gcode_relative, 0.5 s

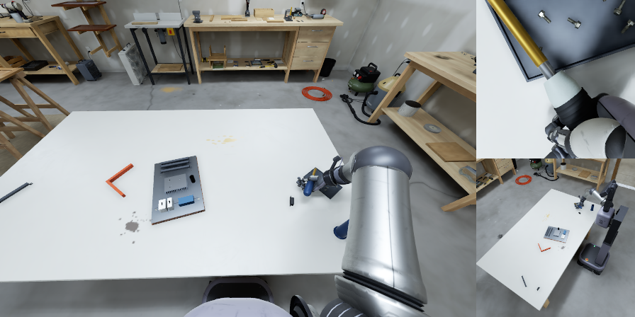R 536 -279 807, 50 83 -27, -29 -13 -95, 0, tips 14 55 99, 18 60 104, 4 31 101, -10 44 100. Base. Head 0 50. Camera 128 -2 1428, 65 0 -76, 0 -100 0

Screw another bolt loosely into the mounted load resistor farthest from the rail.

G91 G1 X-0.4 Y1.2 Z7.7 A8.6 B-4.9 C-4.3 S0.0
M100 (middle) -1.0 1.8 0.6
